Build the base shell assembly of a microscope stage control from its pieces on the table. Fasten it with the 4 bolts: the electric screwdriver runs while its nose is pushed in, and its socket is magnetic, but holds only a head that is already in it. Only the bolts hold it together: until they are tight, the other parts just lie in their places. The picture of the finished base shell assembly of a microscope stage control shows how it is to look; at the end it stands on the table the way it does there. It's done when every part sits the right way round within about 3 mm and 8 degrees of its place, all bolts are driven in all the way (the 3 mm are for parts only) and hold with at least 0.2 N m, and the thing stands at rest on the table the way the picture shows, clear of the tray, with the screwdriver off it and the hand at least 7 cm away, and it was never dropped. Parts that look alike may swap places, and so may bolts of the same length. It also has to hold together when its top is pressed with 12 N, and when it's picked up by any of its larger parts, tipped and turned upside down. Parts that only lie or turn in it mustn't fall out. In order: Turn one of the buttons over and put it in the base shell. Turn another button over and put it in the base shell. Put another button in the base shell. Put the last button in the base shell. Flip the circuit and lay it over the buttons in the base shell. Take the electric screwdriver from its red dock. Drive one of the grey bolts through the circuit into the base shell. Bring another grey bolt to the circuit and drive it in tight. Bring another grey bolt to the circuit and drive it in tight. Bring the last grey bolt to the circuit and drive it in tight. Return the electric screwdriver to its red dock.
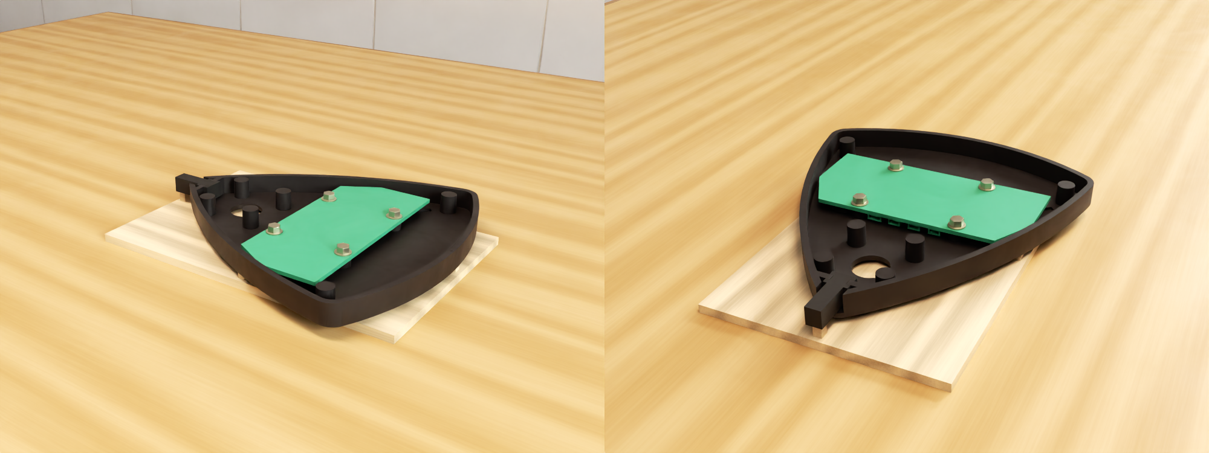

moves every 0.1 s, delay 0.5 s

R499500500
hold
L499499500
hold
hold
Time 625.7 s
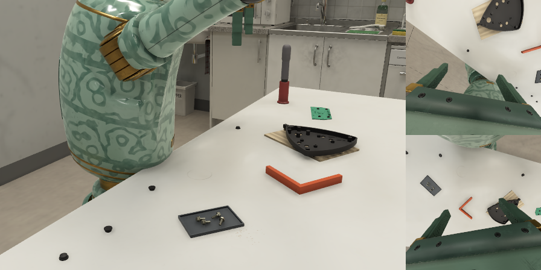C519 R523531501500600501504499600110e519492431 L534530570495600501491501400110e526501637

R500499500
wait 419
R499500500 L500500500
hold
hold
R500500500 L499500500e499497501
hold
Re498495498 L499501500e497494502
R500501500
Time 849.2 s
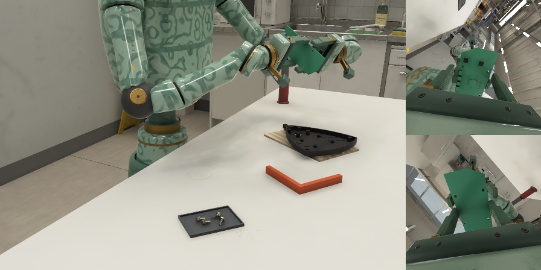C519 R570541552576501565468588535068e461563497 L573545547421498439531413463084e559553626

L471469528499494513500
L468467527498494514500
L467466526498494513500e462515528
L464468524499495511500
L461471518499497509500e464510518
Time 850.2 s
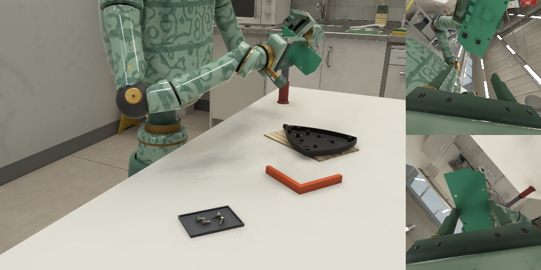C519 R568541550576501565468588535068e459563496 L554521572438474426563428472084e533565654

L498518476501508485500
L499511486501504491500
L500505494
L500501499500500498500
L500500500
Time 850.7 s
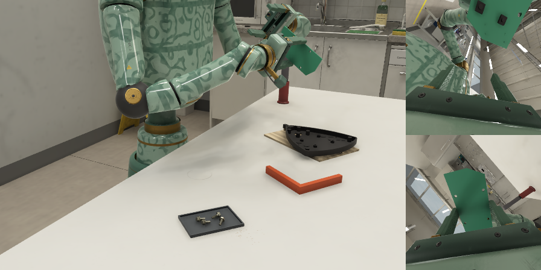C519 R568541550576502565468588535068e459563496 L541522565427486433547418467084e537565648

L500500500500500500500
hold
B500501500
B500508500
B501521499
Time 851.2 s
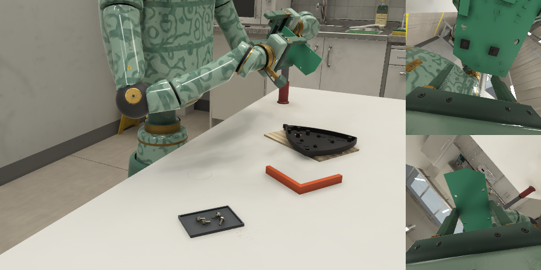C519 R568541550576501565468588535068e459563496 L541528558421498439531412463084e543563641

L501499503 B501532498
B501537498
B501536498
B501529498
B500516499
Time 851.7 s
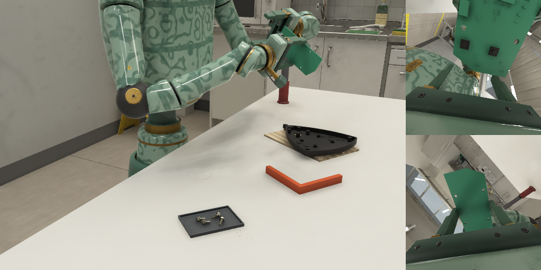C519 R569541552576501565468588535068e461563500 L542528559421498439531413463084e545563645

hold
hold
hold
hold
hold
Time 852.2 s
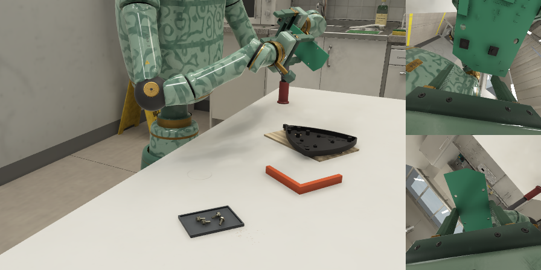C519 R578541567576502564468588535068e468563513 L551528575421498439531412463084e554563658

hold
hold
hold
hold
hold
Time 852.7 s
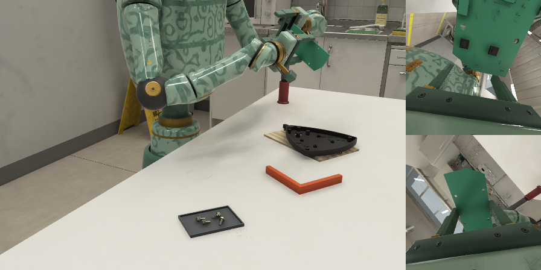C519 R578541567576502564468588535068e469563514 L551528575421498439531413463084e554563658

hold
hold
hold
hold
hold
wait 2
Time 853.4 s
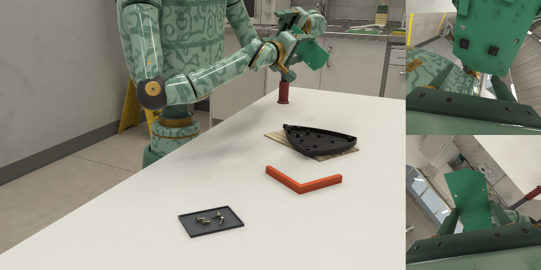C519 R578541567576502564468588535068e468563513 L551528575421498439531413463084e554563658

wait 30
R501503499500500503500
R502508497500501508500
R503515494499502516500
R505522491499502524500
R506528488499504529500
R507531486498506531500e521490491
R506531486497508532500
R504531486497510532500
R504530485496512531500
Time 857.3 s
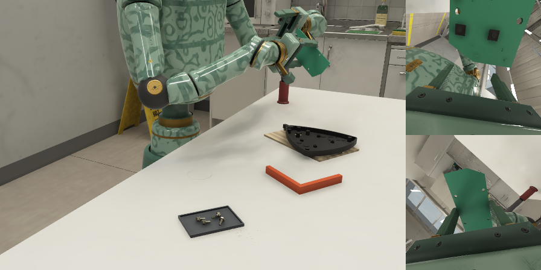C519 R580548565575519563450579536068e471561510 L551528575421498439531412463084e554563658

R503529485495513530500
R503528485494514529500
R503528485493515528500
R503528484492517527500
R503528484491518525500
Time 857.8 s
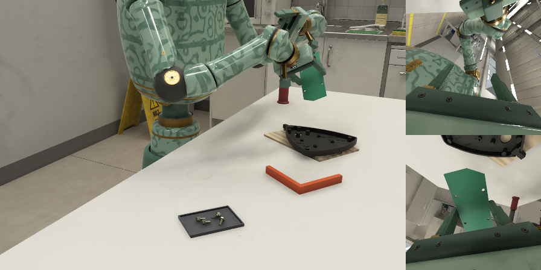C519 R584566557560563550420541544068e484554505 L551528574421498439531413463084e554563658

R503527484489519524500
R502526484488519523500
R501525485488517520500
R500524488489515516500
R500523492492510510500
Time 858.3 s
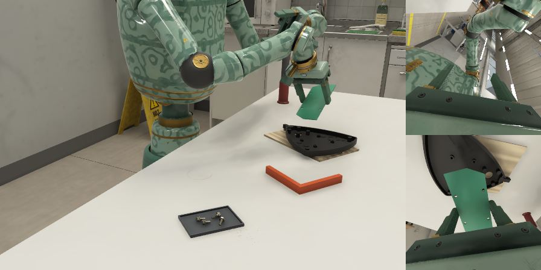C519 R586583548530592526425506565068e501545507 L551528574421498439531413463084e554563658

R501523496496505505500
R500519498
R499513500
R499507501
hold
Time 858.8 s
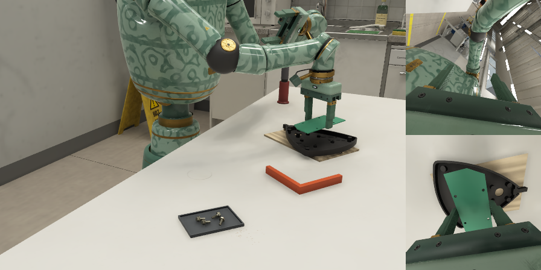C519 R587598540501600503446498584068e515539518 L551528575421498439531413463084e554563658

hold
hold
hold
hold
hold
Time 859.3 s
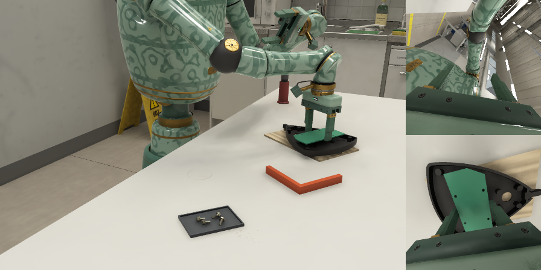C519 R587604539500600502447499585068e516540520 L551528575421498439531413463084e554563658

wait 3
R500500500
R500502500
R499503501
R499505501
R499505500
R500504500
R500502500
hold
hold
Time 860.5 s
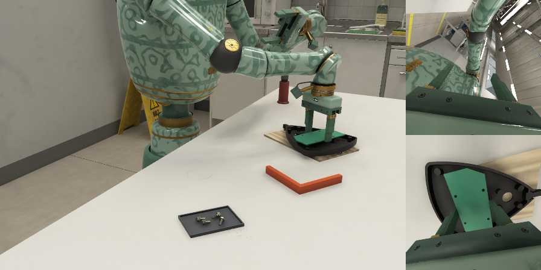C519 R587606540500600502447498585068e516540521 L551528575421498439531413463084e554563658

R499500500
hold
hold
hold
hold
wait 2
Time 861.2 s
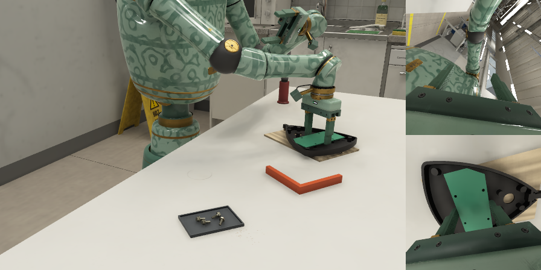C519 R587607540500600502447498585068e515541521 L551528575421498439531413463084e554563658

hold
R500499501
hold
hold
R499500500
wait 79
R500499500500500500514
R500499500500500500510
hold
hold
R500497500
R500491500
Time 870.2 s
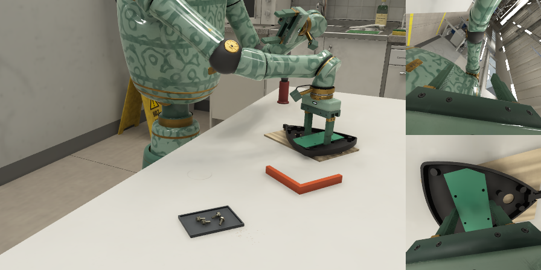C519 R587607540500600502447498585073e515541522 L551528575421498439531413463084e554563658

R500484500
R499477501
R499475502
R500480501
R500488500
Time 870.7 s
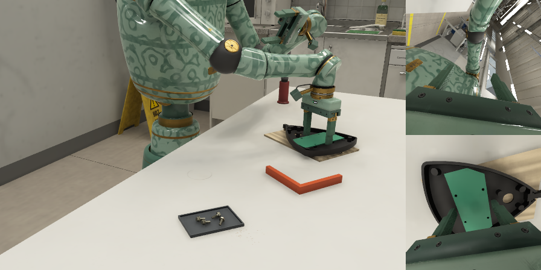C519 R587606540500600502447498585078e516541521 L551528575421498439531413463084e554563658

hold
hold
hold
hold
hold
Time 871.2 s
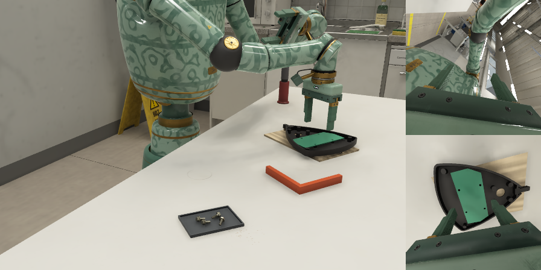C519 R587595540500600502447499585078e516538518 L551528575421498439531413463084e554563658

B500495501
B501484502
B501474503
B501473503
B501481502
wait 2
